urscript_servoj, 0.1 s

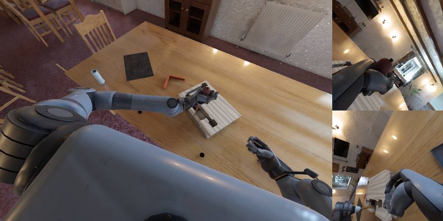R joints -49 52 11 124 130 -29 28, 361 -285 122, 36 93 1, 77 -29 -57, 0, tips 18 39 107, 24 50 109, 6 43 72, -13 41 64. L joints 29 47 -64 121 120 23 15, 465 -95 213, 3 -100 4, -100 -3 -4, 0, tips 38 -59 105, 24 -37 71, 6 -36 70, -12 -32 65. Torso joints 673. Base. Head 21 62. Camera 110 23 648, 44 17 -88, 36 -93 0
servoj([-0.8495, 0.9131, 0.1840, 2.1667, 2.2750, -0.5037, 0.4905]) # right
rq_move(255) # right
set_thumb([0.018, 0.039, 0.107]) # right
set_index([0.024, 0.050, 0.109]) # right
set_middle([0.006, 0.043, 0.072]) # right
set_ring([-0.013, 0.041, 0.064]) # right
servoj([0.5106, 0.8267, -1.1204, 2.1191, 2.0995, 0.3941, 0.2625]) # left
rq_move(255) # left
set_thumb([0.038, -0.059, 0.105]) # left
set_index([0.024, -0.037, 0.071]) # left
set_middle([0.006, -0.036, 0.070]) # left
set_ring([-0.012, -0.032, 0.065]) # left
set_torso([0.673])
set_base([0.000, 0.000, 0.0000])
set_head([0.3657, 1.0858])

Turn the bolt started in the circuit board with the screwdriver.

set_thumb([0.018, 0.040, 0.107]) # right
set_index([0.024, 0.050, 0.108]) # right
set_thumb([0.036, -0.064, 0.102]) # left
set_index([0.024, -0.044, 0.057]) # left
set_middle([0.007, -0.046, 0.058]) # left
set_ring([-0.012, -0.043, 0.052]) # left
